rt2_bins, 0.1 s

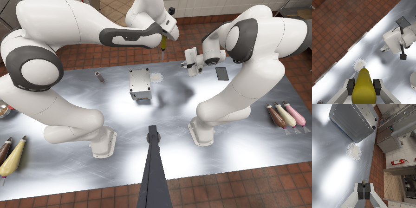R 505 -282 170, 21 86 -46, 66 22 72, 2. L 528 -125 419, 33 -33 -89, -71 -70 0, 32. Camera -102 -6 889, 39 -4 -92, -11 -99 0

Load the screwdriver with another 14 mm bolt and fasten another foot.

0 129 140 132 141 148 119 255 128 128 128 128 128 128 255
